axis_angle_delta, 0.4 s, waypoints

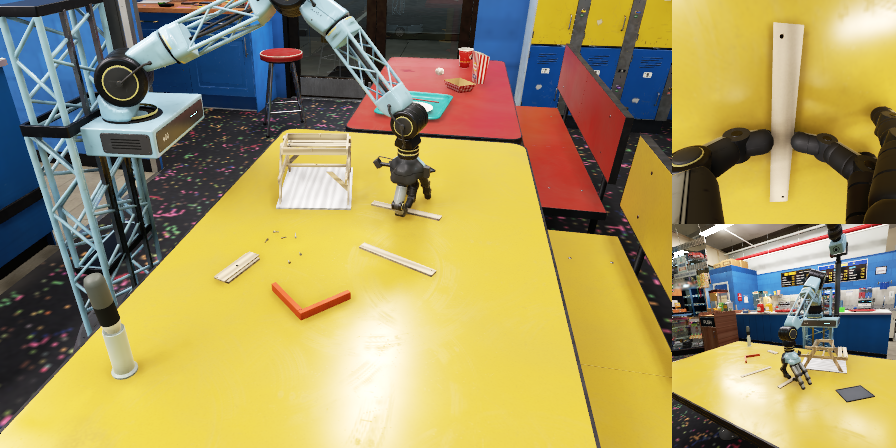R 838 52 6, 3 6 -100, 34 94 7, 18, tips 0 -23 157, 30 105 171, 0 18 160, -30 105 171. Base. Camera 825 -1326 729, -12 86 -49, 99 14 -1

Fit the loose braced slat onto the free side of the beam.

position: 0.0 -0.2 0.2; rotation: -0.93 0.35 -0.11 0.7; gripper: 0.3; thumb: 0.0 0.2 -0.1; index: 0.0 -0.4 0.3; middle: 0.0 -0.5 -0.2; ring: 0.0 -0.5 0.2
base: 0.0 0.0 0.0
